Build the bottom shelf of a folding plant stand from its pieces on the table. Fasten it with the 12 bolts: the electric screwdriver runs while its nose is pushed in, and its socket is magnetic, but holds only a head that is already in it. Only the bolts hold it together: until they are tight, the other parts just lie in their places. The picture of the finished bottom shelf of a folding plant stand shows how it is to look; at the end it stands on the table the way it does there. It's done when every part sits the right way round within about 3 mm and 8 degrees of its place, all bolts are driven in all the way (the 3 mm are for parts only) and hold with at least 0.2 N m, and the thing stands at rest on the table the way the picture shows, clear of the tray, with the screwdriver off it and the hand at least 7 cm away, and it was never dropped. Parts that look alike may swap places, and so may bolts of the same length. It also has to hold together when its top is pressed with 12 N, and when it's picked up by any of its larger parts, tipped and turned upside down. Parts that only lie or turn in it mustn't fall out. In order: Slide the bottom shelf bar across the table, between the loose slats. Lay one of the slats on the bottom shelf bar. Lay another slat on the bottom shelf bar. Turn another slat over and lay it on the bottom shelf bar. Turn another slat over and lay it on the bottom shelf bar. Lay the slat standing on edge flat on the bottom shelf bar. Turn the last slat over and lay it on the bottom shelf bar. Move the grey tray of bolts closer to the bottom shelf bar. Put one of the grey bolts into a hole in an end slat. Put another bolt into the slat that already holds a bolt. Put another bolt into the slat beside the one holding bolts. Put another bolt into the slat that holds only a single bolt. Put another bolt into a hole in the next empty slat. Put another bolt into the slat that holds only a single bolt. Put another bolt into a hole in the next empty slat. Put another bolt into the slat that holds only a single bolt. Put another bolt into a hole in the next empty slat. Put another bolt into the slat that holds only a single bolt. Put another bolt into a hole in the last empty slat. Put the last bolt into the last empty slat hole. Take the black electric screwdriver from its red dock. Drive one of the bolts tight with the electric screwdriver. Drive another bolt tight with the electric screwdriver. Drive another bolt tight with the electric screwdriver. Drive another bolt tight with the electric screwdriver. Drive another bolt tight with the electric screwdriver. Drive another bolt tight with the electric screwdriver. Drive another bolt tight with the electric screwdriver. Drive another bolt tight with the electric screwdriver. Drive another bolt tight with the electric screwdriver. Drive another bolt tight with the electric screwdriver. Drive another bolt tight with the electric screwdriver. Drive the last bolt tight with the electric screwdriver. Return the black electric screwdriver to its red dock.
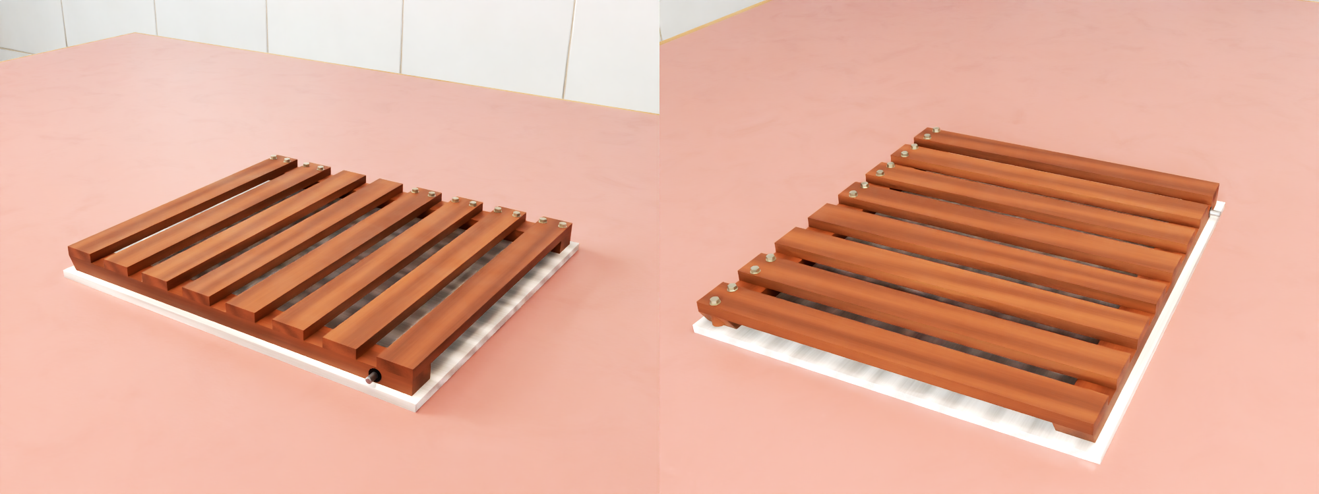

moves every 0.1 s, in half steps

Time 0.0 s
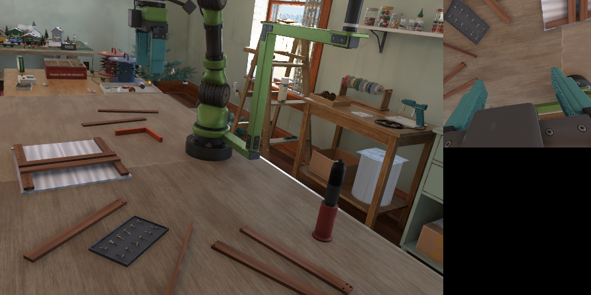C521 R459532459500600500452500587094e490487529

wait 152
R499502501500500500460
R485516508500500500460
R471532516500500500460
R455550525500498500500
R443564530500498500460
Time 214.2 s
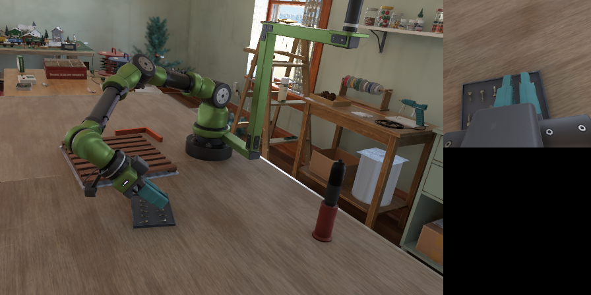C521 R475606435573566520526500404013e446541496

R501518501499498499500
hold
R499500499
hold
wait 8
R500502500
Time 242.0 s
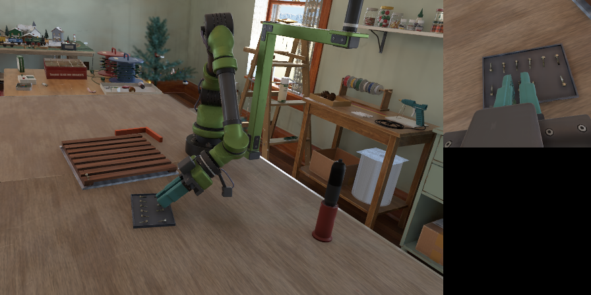C521 R472608440427565480473500596012e497507493

R500512500
R500514500
R500514500
R500512500
R500508500500502500500
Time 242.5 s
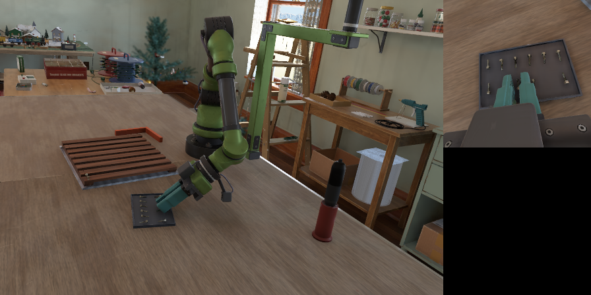C521 R472612440427565480473500596012e497509491

R500506500
R500504500500500500488
hold
hold
hold
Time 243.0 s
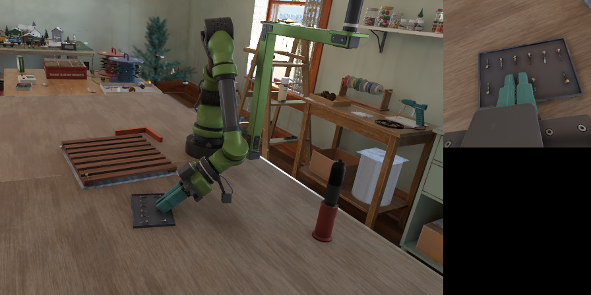C521 R472612440427565480473500596007e498509490

hold
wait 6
Re515498502
hold
R499488501501500499500
R494466503503500497500e476478522
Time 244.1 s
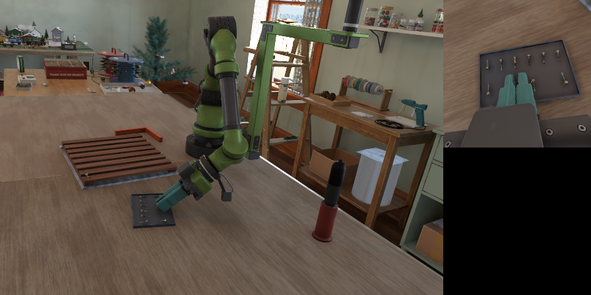C521 R472610440427566480473499596006e499508491

R474454510515502487500
R446456524531504475500
R428466533541504462500
R418480537543502455500
R415488540539500451500
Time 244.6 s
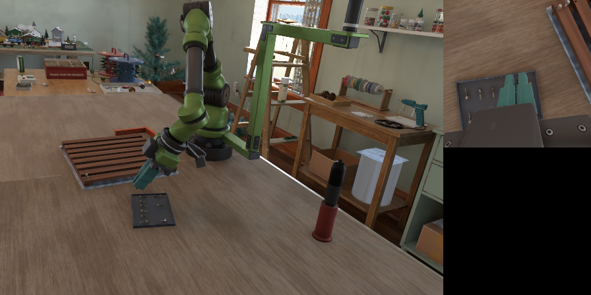C521 R455601448451587507472477593006e483501502

R416488541535498449500
R420490540529496446500
R420492540524496443500
R420494540518496443500
R422494542513494443500
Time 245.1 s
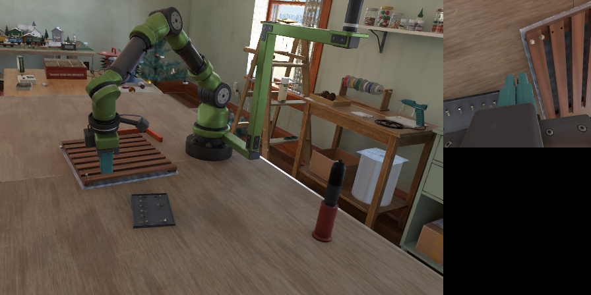C521 R433598458499596528456474586006e461508507

R422496542507494442500
R419498541504496442500
R426504537500496446500
R440516533497498455500
R461528522497498470500
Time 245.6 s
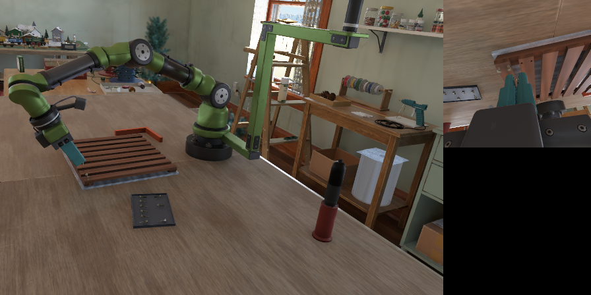C521 R413600468543585529447498585006e442530506

R481536512498498486500
R494528503
hold
R500504500
hold
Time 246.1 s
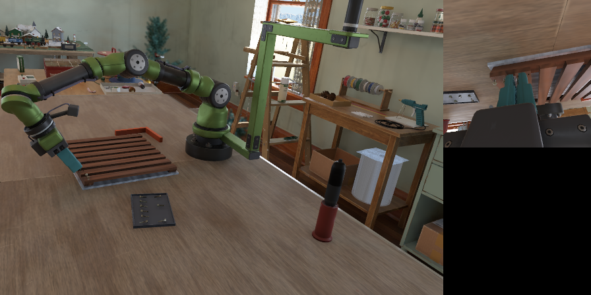C521 R412605468546584529446500584006e439538505

hold
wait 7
R504502502
R511504506
R512506508
R508506506
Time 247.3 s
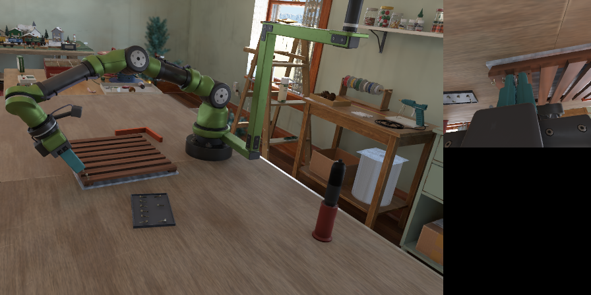C521 R414605469546584529446500584006e439535507

R506506503
R503506500
R500506500
R500508500
R500506500
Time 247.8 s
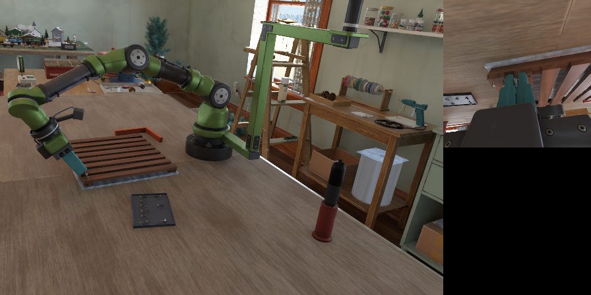C521 R414607470546584529446500584006e439535507

R500508500
hold
hold
hold
hold
Re509496489
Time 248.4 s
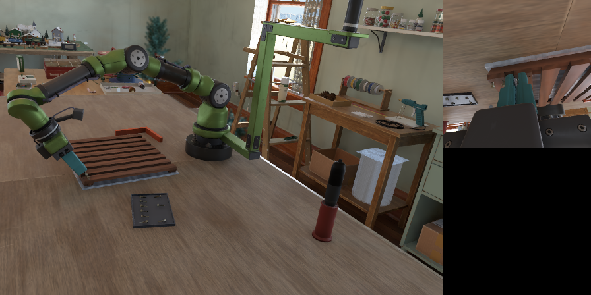C521 R414607470546584529446500584006e439535507

hold
R500504500
R500500500
R499498501
hold
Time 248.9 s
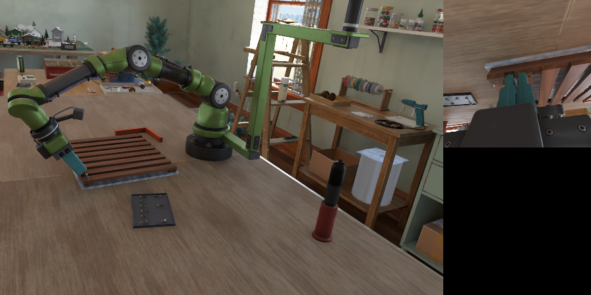C521 R414607470546584529446500584006e440534506

hold
R500502500
R500504500
R500506500
R500506500
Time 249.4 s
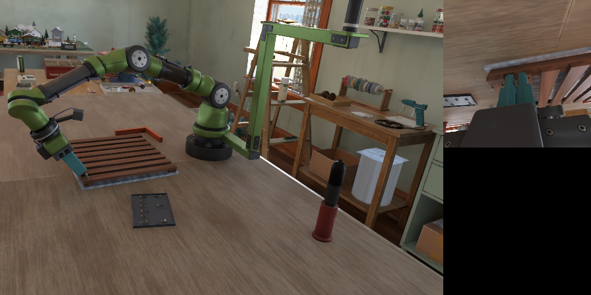C521 R414608470546584529446500584006e440534506

hold
hold
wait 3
Re509496489
hold
R500500500
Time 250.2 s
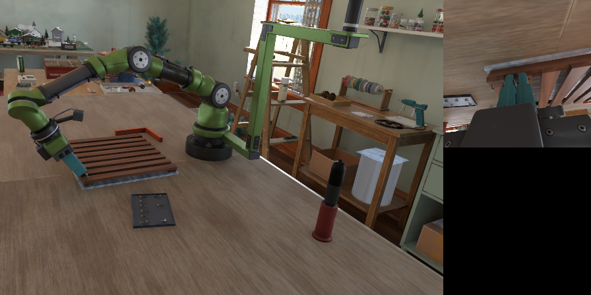C521 R414608470546584529446500584006e441534504

hold
hold
hold
R500500500500500500514
R500500500500500500504
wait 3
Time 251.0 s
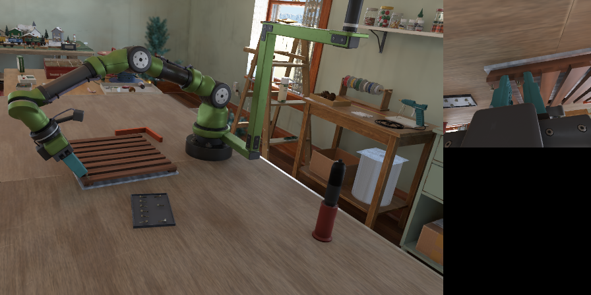C521 R414608470546584529446500584020e441534504

hold
hold
hold
hold
R499486499
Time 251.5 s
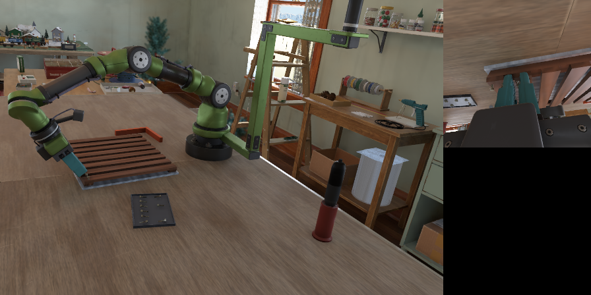C521 R414608470546584529446500584010e441534504

R496464496
R508456482488482492500
R530464465470458482500
R546478455459442475500
R555492453453434475505
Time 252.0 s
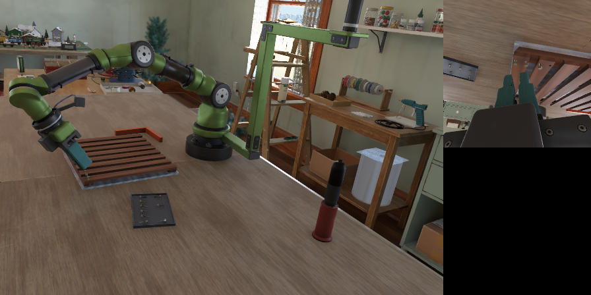C521 R420599463548584526427522565010e443531504

R557500453452432474500
R557500453450432472500
R556500455449434473500
R557500456447434475497
R556500457447434475500
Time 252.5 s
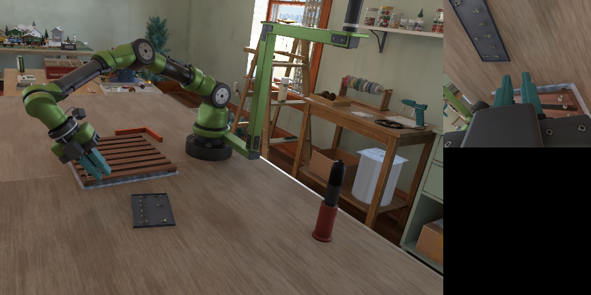C521 R437599450556581519420558485015e444530503

R556498460447434475500
R556498463446434473500
R554498464445436475500
R553498463445436475500
R554498464443438473500
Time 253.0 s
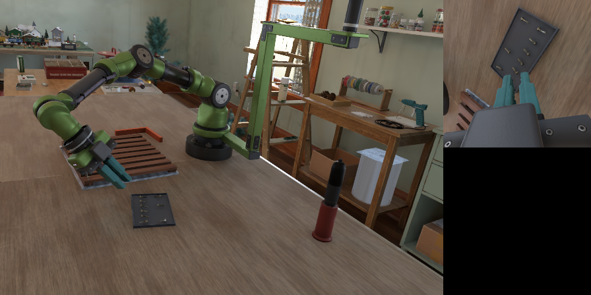C521 R451599441564575516460550423012e443535501

R553502466443438473500
R548506467442440475500
R545514470446446476500
R539526475453454478500
R526536481468470486500
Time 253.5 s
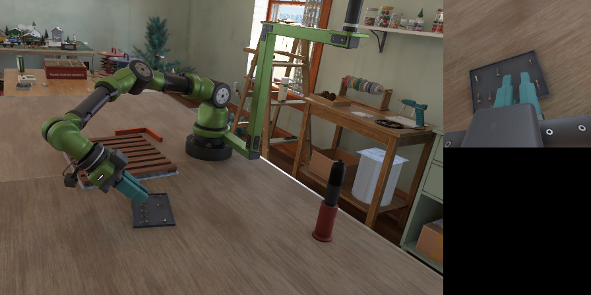C521 R465603433573566517519504402012e444545496

R512538492485488495500
R501528499496496498500
hold
hold
R500500500
hold
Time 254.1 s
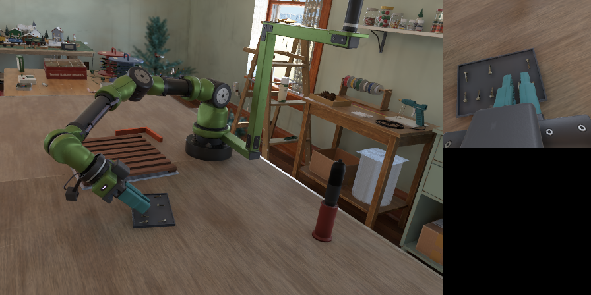C521 R465608432574566517522500402012e445549494

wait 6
R500502500
R497508500500502500500
R497516500
R499518501
R500514500
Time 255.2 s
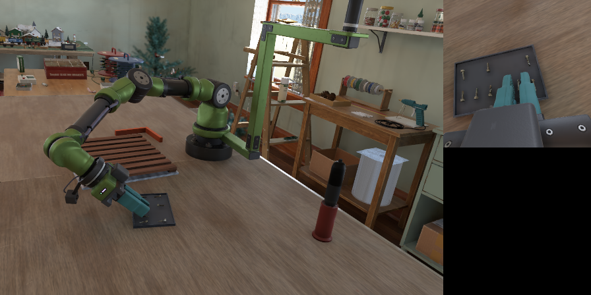C521 R465610432574566516521500402012e444551494

R500512500
R500510500
hold
R500502500500500500488
hold
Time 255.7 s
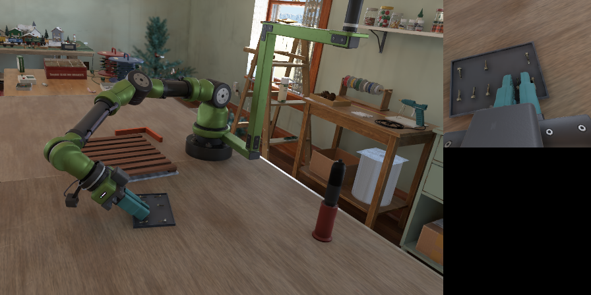C521 R465612432574566516521500402012e444552494

hold
hold
hold
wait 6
Re507488496
R499498501
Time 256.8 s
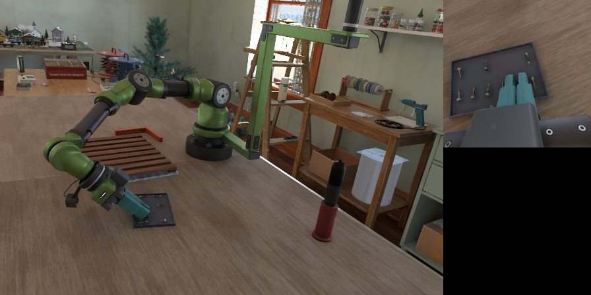C521 R465612432574565516521500402006e445551494

R497480503503504503500
R491458505510510505500
R472454520529530511500
R454464536549550518500
R444478540557560521500
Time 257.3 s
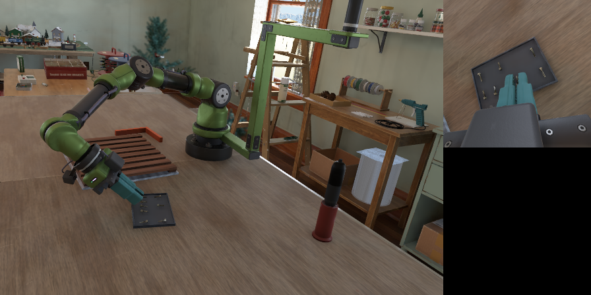C521 R459604436571569514498521402006e443541498

R444488540558564523500
R443492541558566523500
R441492542557566521500
R444494543559566520500
R445494544559568520500
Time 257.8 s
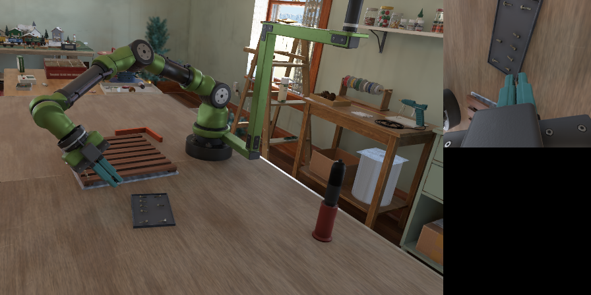C521 R443601447563576512440559446006e443531504

R444492543556568520500
R441494542556568520500
R443494541554570518500
R446492541553570520500
R445492544553570520500
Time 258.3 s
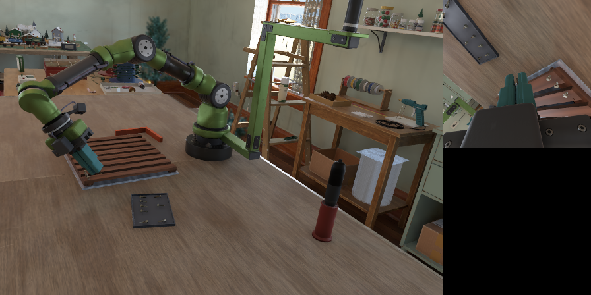C521 R428599459556581513419552526006e443527506

R445494544553572520500
R445496544552572518500
R447498543552570518500
R451506539546562518500
R459516532538552515500
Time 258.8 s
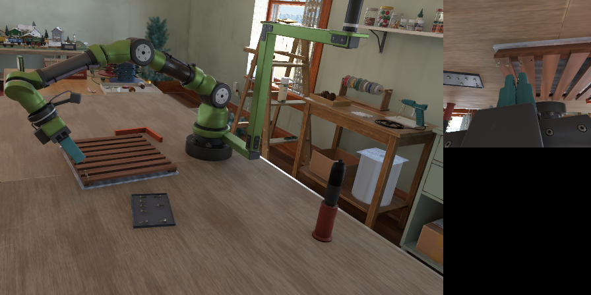C521 R413599470551584518452511587006e442529506

R475528520524534508500
R488534508510514505500
R497524503501504501500
R500508500500500500500
hold
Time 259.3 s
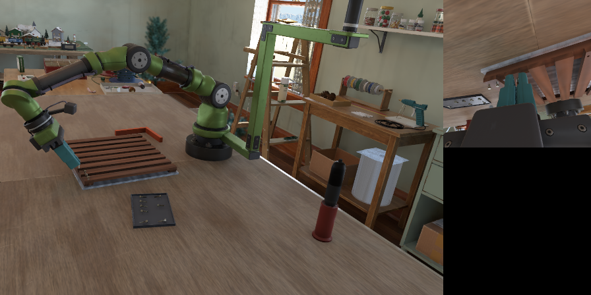C521 R409604473551584519466500594006e441533505

hold
hold
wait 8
R504502502
R511506506
R512506508
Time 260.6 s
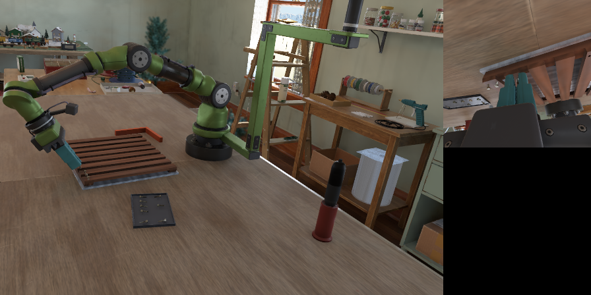C521 R411605473551584519466499594006e441532506

R508506506
R504506504
R501506501
R500506500
R500508500
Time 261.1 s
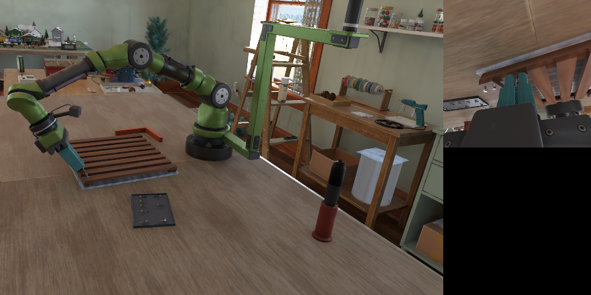C521 R412607474551584519466499594006e442531506

R500506500
R500506500
hold
hold
hold
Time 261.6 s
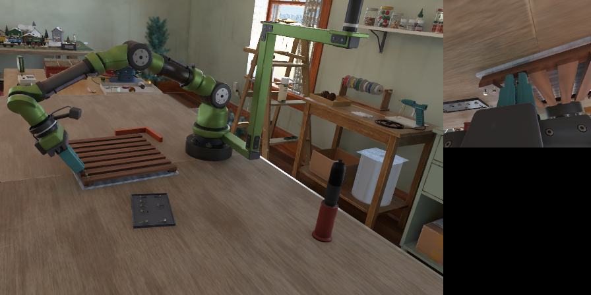C521 R412608474551584519466500594006e441531506

hold
hold
hold
hold
hold
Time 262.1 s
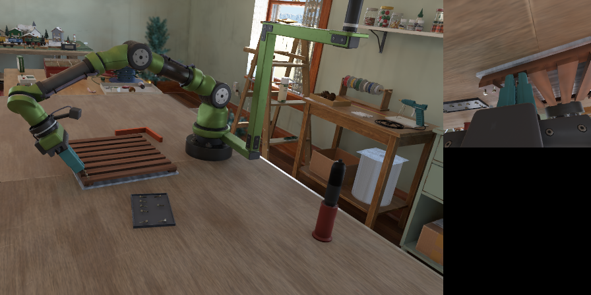C521 R412608474551584519466500594006e441531506

hold
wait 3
R500500500500500500514
R500500500500500500504
hold
hold
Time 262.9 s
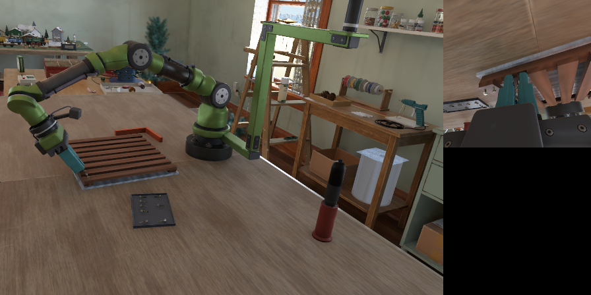C521 R412608474551584519466500594009e441531506

hold
hold
hold
hold
R500494500
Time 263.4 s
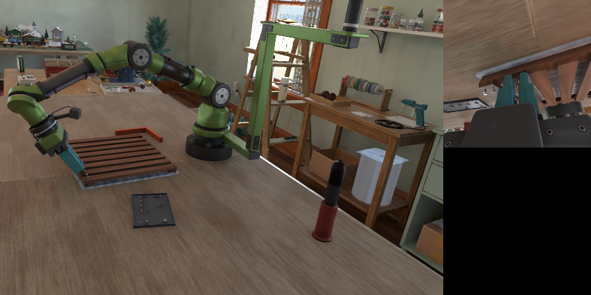C521 R412608474551584519466500594010e441531506

R497472497
R502454490492490497500
R518458475475464490500
R537474464458442484505
R552490459450432481500
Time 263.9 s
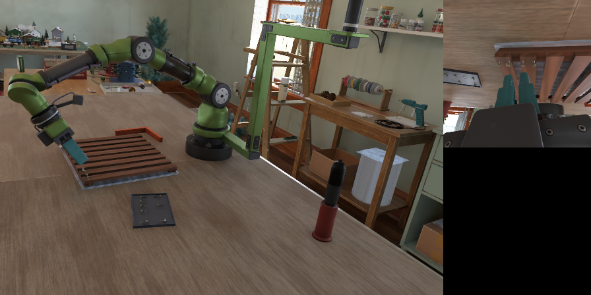C521 R417599468553583516440523577010e443527507

R554498459447430480500
R556500460447430480500
R556500460447430480505
R557500462446430482497
R557500465443430482500
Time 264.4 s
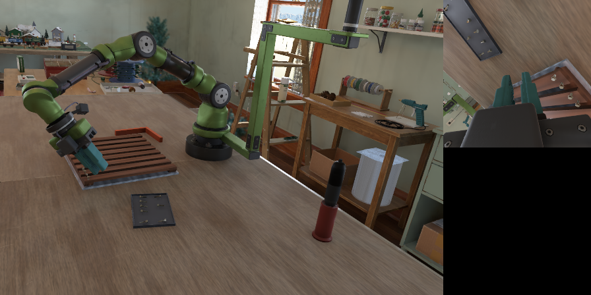C521 R433599458559580512419559505015e443525508

R557498467443430482500
R555500469443432482500
R554500470443434482500
R554498473441434480500
R554500473441434480500
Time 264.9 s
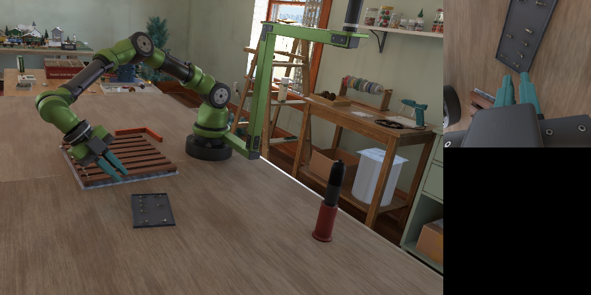C521 R447599451566574510448555435012e442527509

R552502474440434482500
R551504476437436481500
R546508477439440480500
R541522479446448482500
R532532485458460487500
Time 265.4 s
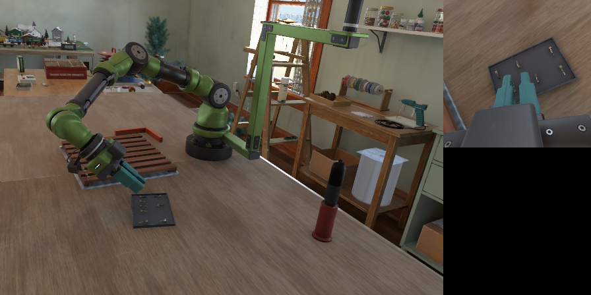C521 R461602444574567511508507401012e439535507

R517538492476478492500
R507534496492492497500
R501520499
hold
hold
hold
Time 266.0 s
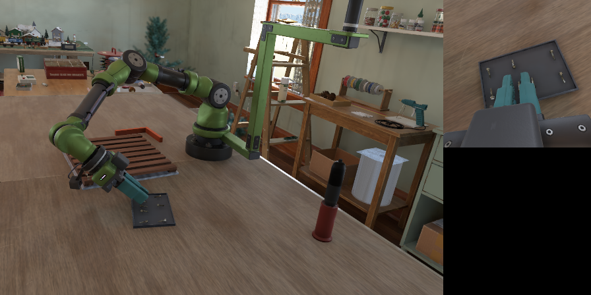C521 R462608443575566511515501401012e438540506

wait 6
R500502500
R500508500
R499514501
R499514501
R500514500
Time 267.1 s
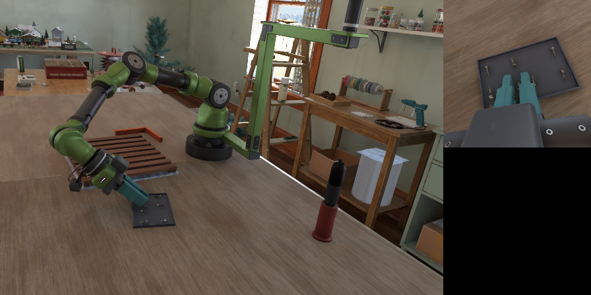C521 R462610443575566511515501401012e437541506

R500512500
R500508500
R500504500
R500502500500500500488
R500502500
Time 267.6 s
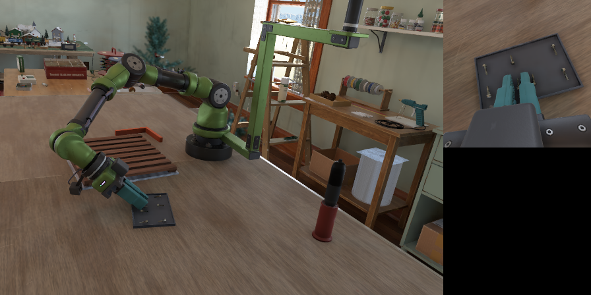C521 R462612443575565511515500401012e437542505

hold
hold
hold
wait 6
Re504494496
R499498501
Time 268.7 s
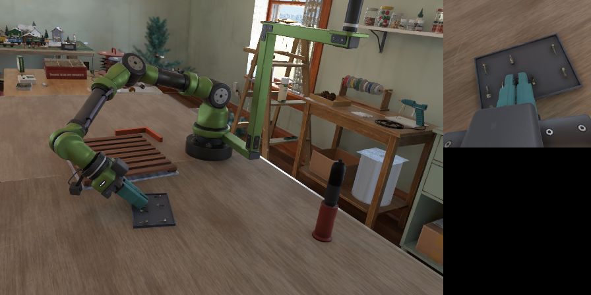C521 R462612443575565511515500401006e438542505

R497480503501502501500
R491460505506506503500
R469456523524524511500
R448464541542542519500
R437476549551554524500
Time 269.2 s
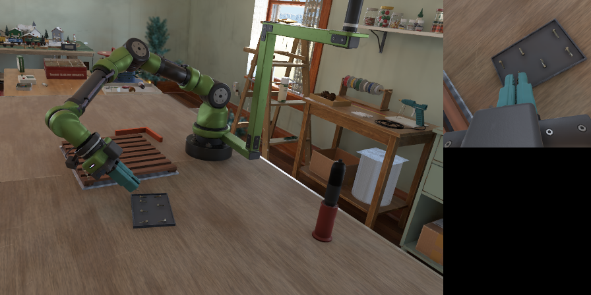C521 R456604448571570510496517402006e438532509

R432484553554560524500
R431490555556562523500
R429494553556562523500
R431494552556562523500
R429494553553564522500
